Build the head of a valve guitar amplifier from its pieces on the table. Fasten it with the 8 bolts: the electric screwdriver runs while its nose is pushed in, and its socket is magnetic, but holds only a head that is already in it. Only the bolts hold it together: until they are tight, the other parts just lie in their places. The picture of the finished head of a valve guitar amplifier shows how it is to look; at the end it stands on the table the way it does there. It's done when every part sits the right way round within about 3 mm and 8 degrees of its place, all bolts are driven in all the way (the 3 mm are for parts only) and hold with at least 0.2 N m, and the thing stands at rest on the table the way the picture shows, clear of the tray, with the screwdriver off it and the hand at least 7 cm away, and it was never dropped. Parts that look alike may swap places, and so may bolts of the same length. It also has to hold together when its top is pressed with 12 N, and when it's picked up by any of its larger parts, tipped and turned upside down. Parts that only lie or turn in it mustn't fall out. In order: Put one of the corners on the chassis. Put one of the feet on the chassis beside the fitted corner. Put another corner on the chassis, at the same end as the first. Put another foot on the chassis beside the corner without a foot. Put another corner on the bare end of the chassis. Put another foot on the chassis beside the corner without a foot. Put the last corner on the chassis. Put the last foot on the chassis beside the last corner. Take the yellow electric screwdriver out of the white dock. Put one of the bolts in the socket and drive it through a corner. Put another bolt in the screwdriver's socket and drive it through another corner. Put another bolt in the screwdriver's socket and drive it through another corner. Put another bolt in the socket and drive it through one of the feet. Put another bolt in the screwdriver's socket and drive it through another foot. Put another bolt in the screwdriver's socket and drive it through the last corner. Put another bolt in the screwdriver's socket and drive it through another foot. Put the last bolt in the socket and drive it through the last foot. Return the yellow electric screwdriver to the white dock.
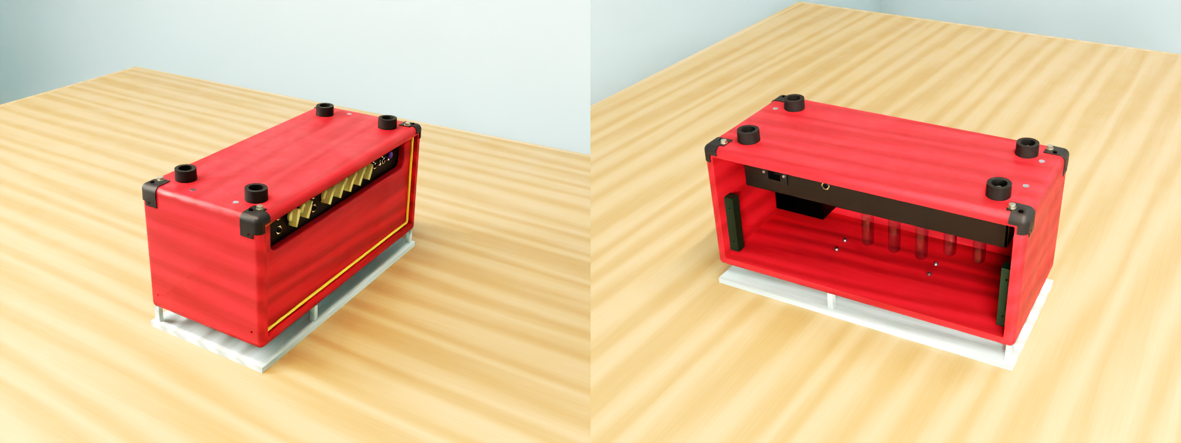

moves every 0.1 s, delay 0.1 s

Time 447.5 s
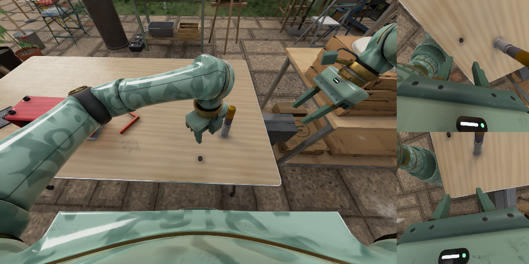C557 R582578321462592495503507600060e635540260 L508592310500600500578500562045e438555310 E500557

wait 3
L500504499
L500510499499499500500
L501520499499499501500
L501529498499499501500
L502538497499499500500e502534486
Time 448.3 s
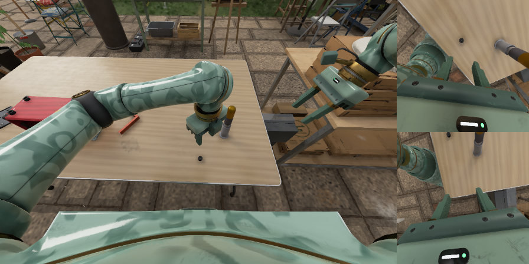C557 R582578321462592495503507600060e635540260 L509597310499600499578502563045e438559308 E500557

L502544497499499500500
L503546497500500500500
L504544498501501500500e505537475
L503540499502502499500
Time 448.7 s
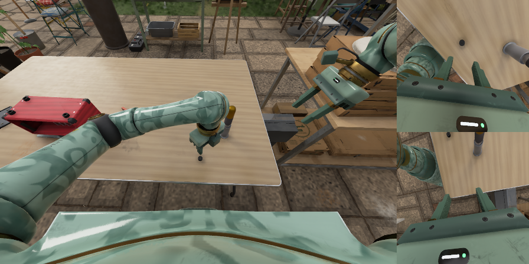C557 R582577321462592495503507600060e635540260 L510615308498600497577503564045e439573301 E500557

L502535499502502499500
L501527499502502499500
L501518499502502499500
L500509499
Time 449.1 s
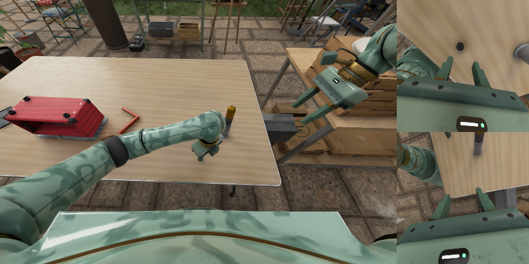C557 R582578321462592495503507600060e635540260 L511630308499600499579502561045e441585293 E500557

hold
hold
hold
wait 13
L500500500500500500497
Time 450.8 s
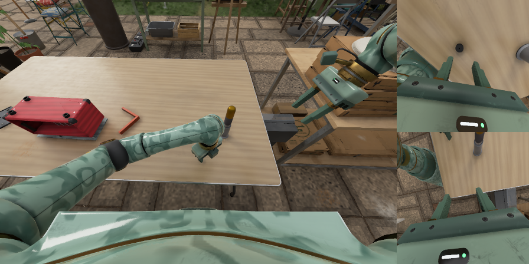C557 R582578321462592495503507600060e635540260 L511633308500600500579501561045e440586291 E500557

L499501500498500499496
L498501500496500497500
L497503501492500493497
L495505502488500490500
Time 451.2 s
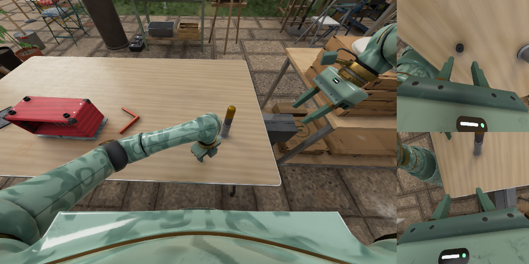C557 R582578321462592495503507600060e635540260 L510633308503600495580501561038e440587291 E500557

L493506502484500487497
L491506503481500485500e487509490
L492505503480500484497
L492505503480500484500
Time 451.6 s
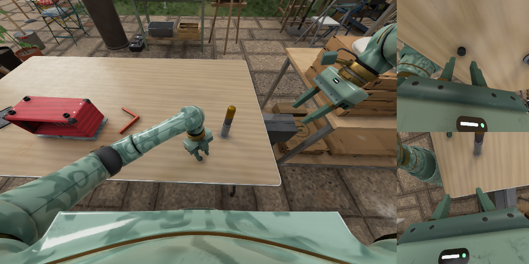C557 R582578321462592495503507600060e635540260 L507636309522593470580501560032e434589288 E500557

L493505503481499485500
L494504504484499487500
L496502503488500490500
L497501502492500493500
